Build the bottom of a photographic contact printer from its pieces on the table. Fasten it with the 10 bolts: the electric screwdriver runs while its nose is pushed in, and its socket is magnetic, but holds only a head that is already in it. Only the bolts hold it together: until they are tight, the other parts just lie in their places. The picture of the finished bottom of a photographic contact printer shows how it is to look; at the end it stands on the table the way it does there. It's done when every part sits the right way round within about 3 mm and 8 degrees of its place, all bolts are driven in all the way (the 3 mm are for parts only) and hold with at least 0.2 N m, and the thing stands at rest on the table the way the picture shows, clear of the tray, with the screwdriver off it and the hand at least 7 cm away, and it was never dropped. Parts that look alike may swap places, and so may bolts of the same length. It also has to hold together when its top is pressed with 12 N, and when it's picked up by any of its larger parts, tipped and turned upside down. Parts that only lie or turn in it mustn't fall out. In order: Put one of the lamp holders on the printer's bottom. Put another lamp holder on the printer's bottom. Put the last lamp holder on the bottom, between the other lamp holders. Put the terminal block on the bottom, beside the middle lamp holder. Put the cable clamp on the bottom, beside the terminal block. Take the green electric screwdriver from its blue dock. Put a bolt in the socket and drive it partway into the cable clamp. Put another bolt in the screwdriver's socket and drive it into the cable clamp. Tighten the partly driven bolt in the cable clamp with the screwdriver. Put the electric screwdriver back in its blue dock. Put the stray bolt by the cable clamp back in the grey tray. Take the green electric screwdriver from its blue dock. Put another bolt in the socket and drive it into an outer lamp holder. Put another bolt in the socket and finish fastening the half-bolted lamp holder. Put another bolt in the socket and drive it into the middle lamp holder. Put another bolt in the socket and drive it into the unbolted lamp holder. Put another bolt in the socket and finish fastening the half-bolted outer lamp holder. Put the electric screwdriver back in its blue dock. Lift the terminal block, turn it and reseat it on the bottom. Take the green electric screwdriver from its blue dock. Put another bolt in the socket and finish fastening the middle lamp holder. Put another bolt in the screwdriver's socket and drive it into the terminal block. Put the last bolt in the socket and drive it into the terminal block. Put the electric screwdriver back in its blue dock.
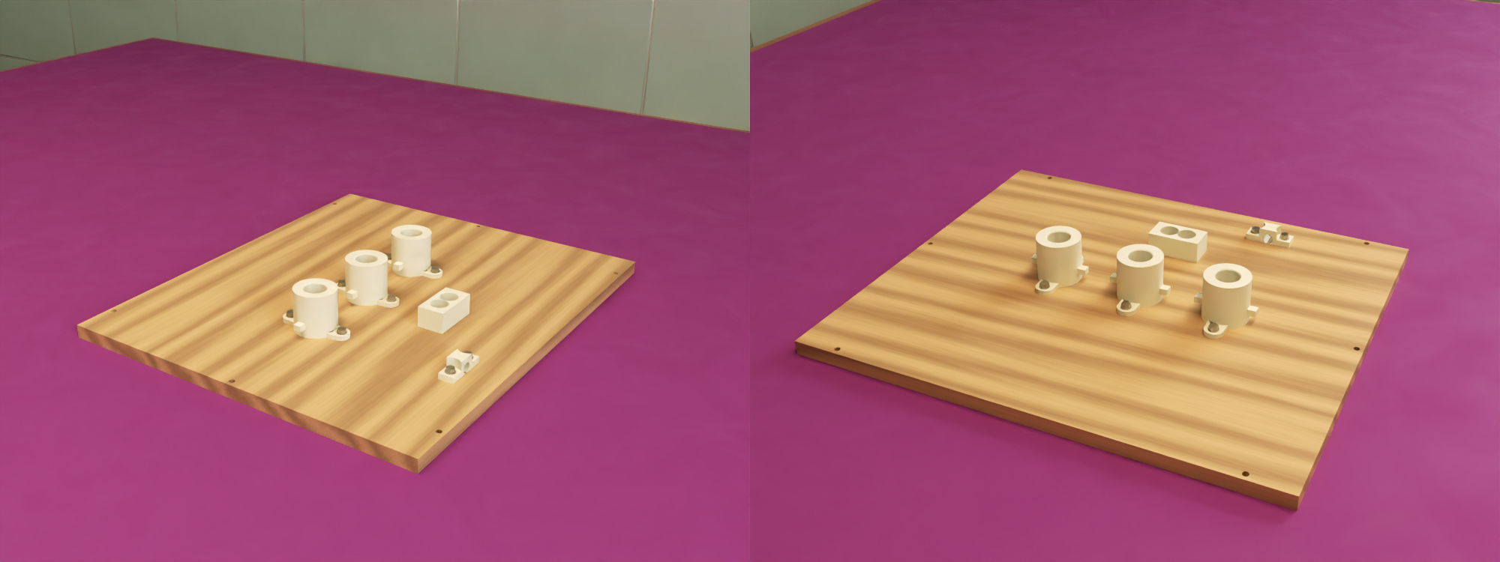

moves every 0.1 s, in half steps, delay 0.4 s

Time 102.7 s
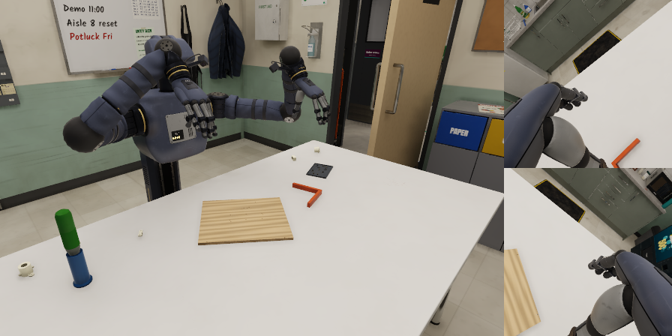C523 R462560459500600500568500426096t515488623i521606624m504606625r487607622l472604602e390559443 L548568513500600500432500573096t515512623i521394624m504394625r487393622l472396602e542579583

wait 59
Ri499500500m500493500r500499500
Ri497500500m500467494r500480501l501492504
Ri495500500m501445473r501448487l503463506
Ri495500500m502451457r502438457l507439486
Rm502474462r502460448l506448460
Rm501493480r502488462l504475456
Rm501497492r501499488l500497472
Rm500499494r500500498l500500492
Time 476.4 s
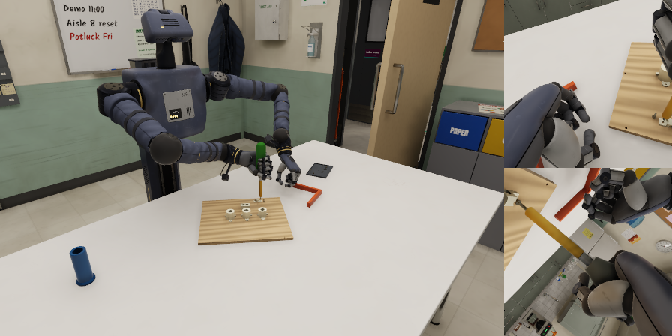C523 R515617501548507412586516548000t536562603i520534572m505533572r491528569l479527568e434579468 L532645530469591471432500573003t518466606i518440608m506457574r490460566l478461560e534569636

R498498501
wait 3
Rl500511478
hold
hold
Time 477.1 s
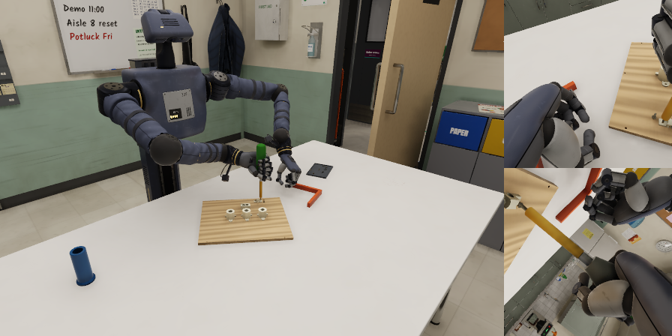C523 R515618501548507412586515548000t536562603i519534573m505533572r492528568l479528568e434580468 L532645530469591471432500573003t518466606i518440608m506457574r490460566l478461560e534569636

Ri501509484
hold
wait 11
Rr497516486
hold
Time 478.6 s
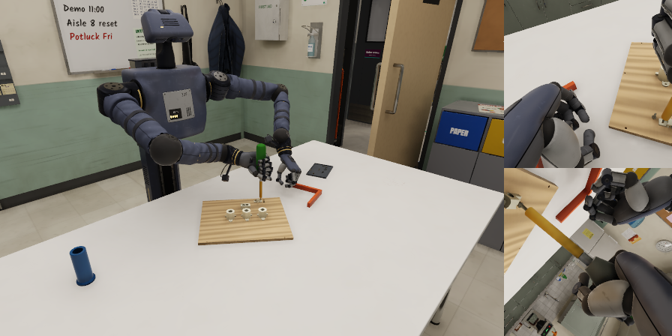C523 R515618501548507412586515548000t536562603i519534573m505533572r492528568l479528568e434580468 L532645530469591471432500573003t518466606i518440608m506457574r490460566l478461560e534569636

hold
Rl499511478
hold
hold
hold
Ri502509483r498516486
hold
hold
hold
Rl500511478
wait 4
Rr498516487
hold
hold
Rm500512483
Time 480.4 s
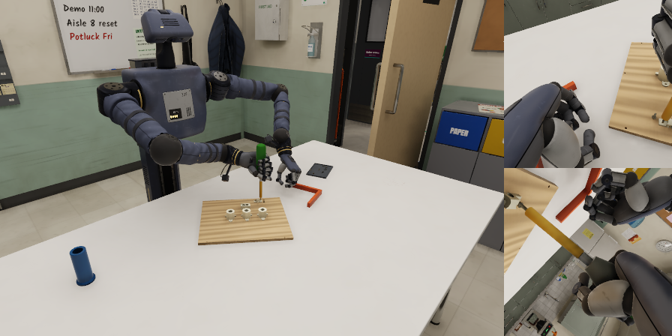C523 R515618501548507412586515548000t536562603i520534572m505533572r491528568l479527568e434580468 L532645530469591471432500573003t518466606i518440608m506457574r490460566l478461560e534569636

hold
hold
hold
Rr498516486
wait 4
Rl499511478
hold
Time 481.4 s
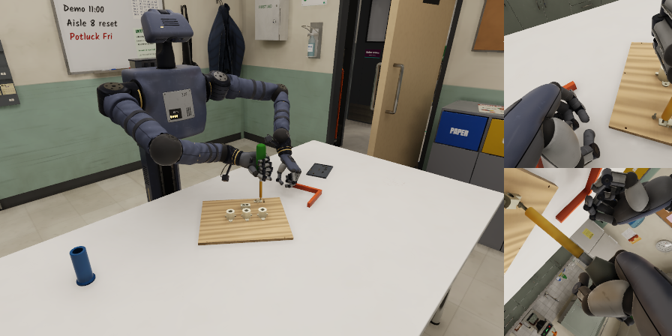C523 R515618501548507412586515548000t536562603i520534572m506533572r491528568l479527568e434580468 L532645530469591471432500573003t518466606i518440608m506457574r490460566l478461560e534569636

R499502498
hold
R497502499
R498502501
hold
